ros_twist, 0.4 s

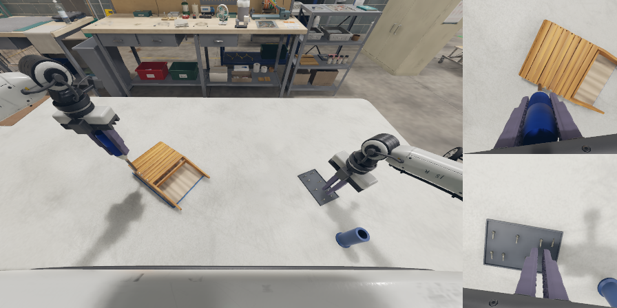R 413 -385 37, -1 5 -100, -92 -40 -1, 9. L 480 390 199, 1 0 -100, -1 -100 0, 37. Base. Head 0 52. Camera 145 0 610, 62 0 -79, 0 -100 0

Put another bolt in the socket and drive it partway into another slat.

right_twist: {linear: {x: 0.000, y: 0.000, z: 0.001}, angular: {x: 0.00, y: 0.00, z: 0.00}}
right_gripper: {position: 0.010}
left_twist: {linear: {x: -0.002, y: 0.002, z: 0.002}, angular: {x: 0.00, y: 0.00, z: 0.00}}
left_gripper: {position: 0.000}
cmd_vel: {linear: {x: 0.000, y: 0.000}, angular: {z: 0.000}}
head: {pan: 0.00, tilt: 0.00}
